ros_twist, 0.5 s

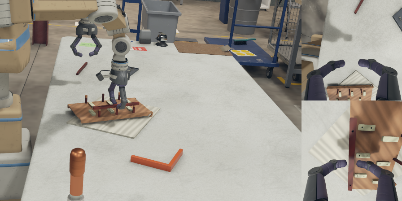R 427 -90 58, 0 0 -100, -21 98 0, 21, tips 0 -19 130, 0 18 131. L 371 293 131, 0 0 -100, 98 21 1, 29, tips 0 23 130, 0 -23 130. Base. Camera 27 -1711 739, 29 89 -36, 96 -27 9

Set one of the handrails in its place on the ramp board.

right_twist: {linear: {x: 0.001, y: -0.001, z: 0.011}, angular: {x: 0.00, y: 0.00, z: 0.00}}
right_gripper: {position: 0.029}
right_thumb: {thumb_x: 0.000, thumb_y: -0.004, thumb_z: 0.000}
right_index: {index_x: 0.000, index_y: 0.004, index_z: 0.000}
left_twist: {linear: {x: 0.000, y: 0.000, z: 0.000}, angular: {x: 0.00, y: 0.00, z: 0.00}}
left_gripper: {position: 0.029}
left_thumb: {thumb_x: 0.000, thumb_y: 0.000, thumb_z: 0.000}
left_index: {index_x: 0.000, index_y: 0.000, index_z: 0.000}
cmd_vel: {linear: {x: 0.000, y: 0.000}, angular: {z: 0.000}}
